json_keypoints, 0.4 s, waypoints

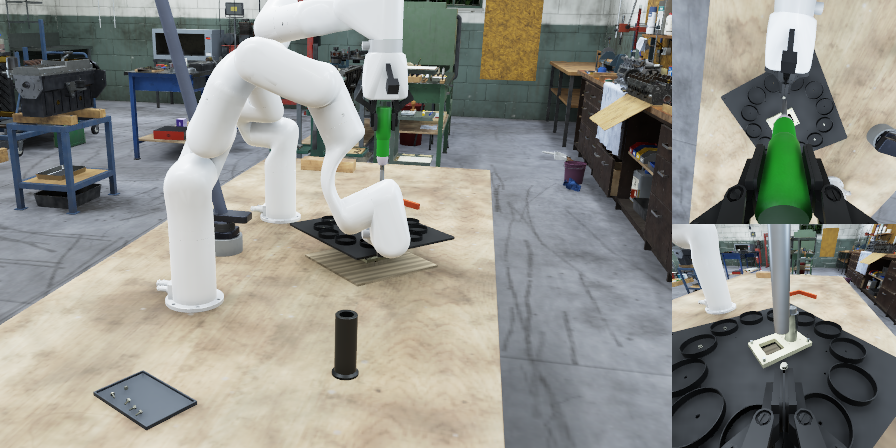R 432 -81 123, -20 95 -22, 98 21 0, 2. L 424 -58 378, 2 -1 -100, -95 -32 -1, 34. Camera 630 -1581 596, -19 94 -29, 98 21 2
{"right": {"points": [456.7, -195.5, 149.5, 421.6, -83.2, 123.4, 442.9, -78.7, 123.4]}, "left": {"points": [422.2, -56.4, 498.3, 398.5, -66.6, 378.0, 450.0, -49.4, 378.7]}}

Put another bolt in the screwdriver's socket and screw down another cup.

{"right": {"points": [454.4, -195.3, 161.5, 420.9, -85.4, 125.4, 440.5, -81.2, 125.4]}, "left": {"points": [422.7, -55.9, 499.5, 414.7, -61.3, 379.4, 433.7, -55.0, 379.5]}}
